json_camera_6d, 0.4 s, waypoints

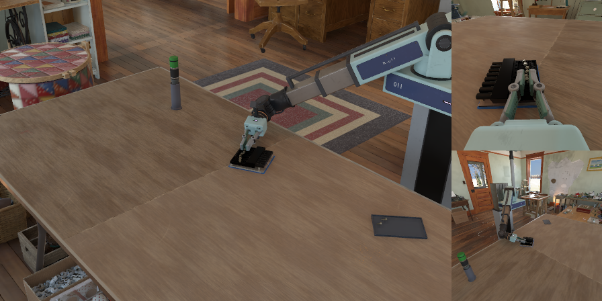R 71 -19 2011, -36 65 -67, -93 -17 33, 8. Base. Camera 1040, -1 -86 -50
{"arm": {"position": [0.071, -0.019, 2.011], "rotation": [-0.096, -0.739, -0.667, -0.929, -0.173, 0.326], "gripper": 0.008}, "base": [0.000, 0.000, 0.000]}

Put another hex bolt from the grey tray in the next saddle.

{"arm": {"position": [0.071, -0.019, 2.011], "rotation": [-0.087, -0.741, -0.666, -0.929, -0.180, 0.322], "gripper": 0.016}, "base": [0.000, -0.001, 0.000]}
